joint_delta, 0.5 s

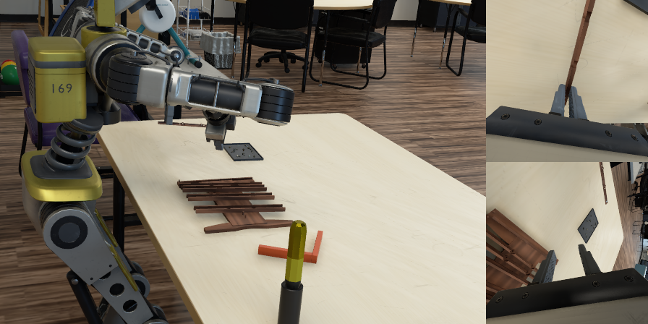R joints 84 23 -104 120 -140 48 -34, 377 84 891, 34 60 -72, 36 63 69, 44. L joints 71 87 -90 97 -82 75 6, 332 450 829, -11 -18 -98, -1 -98 18, 9. Torso joints 386. Base. Camera -263 -1587 1481, 37 86 -34, 93 -37 7

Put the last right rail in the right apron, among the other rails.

R487483491475478487510500 L471435531582604512488491 T504 B500500500
